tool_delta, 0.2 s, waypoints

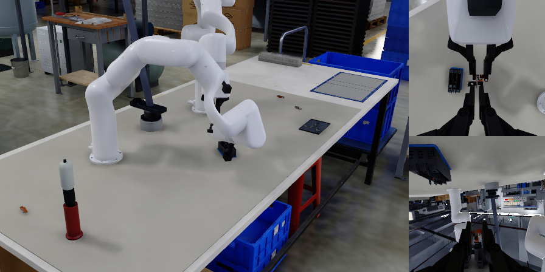R 59 642 1482, -42 27 87, -91 -9 -41, 18. L 52 588 1531, 2 96 -29, -91 -11 -40, 7. Camera 788, 1 41 91, 100 -2 0

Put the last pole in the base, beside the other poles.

R500500500500500500482 L500500505500500500501
